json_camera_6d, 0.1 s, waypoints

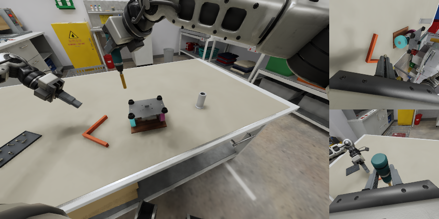R -163 -200 354, -73 6 68, 54 -56 63, 31. L -358 -21 450, 68 59 43, 71 -40 -57, 3. Base. Head 13 42. Camera 412, 0 -75 -67
{"right": {"position": [-0.163, -0.200, 0.354], "rotation": [-0.421, -0.827, -0.374, 0.543, -0.560, 0.626], "gripper": 0.031}, "left": {"position": [-0.358, -0.021, 0.450], "rotation": [0.164, -0.700, 0.695, 0.713, -0.403, -0.575], "gripper": 0.003}, "base": [0.000, 0.000, 0.000], "head": [0.224, 0.729]}

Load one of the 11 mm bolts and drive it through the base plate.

{"right": {"position": [-0.163, -0.200, 0.354], "rotation": [-0.418, -0.830, -0.369, 0.549, -0.555, 0.625], "gripper": 0.021}, "left": {"position": [-0.329, -0.032, 0.456], "rotation": [0.355, -0.796, 0.490, 0.564, -0.236, -0.791], "gripper": 0.000}, "base": [0.000, 0.000, 0.000], "head": [0.222, 0.729]}
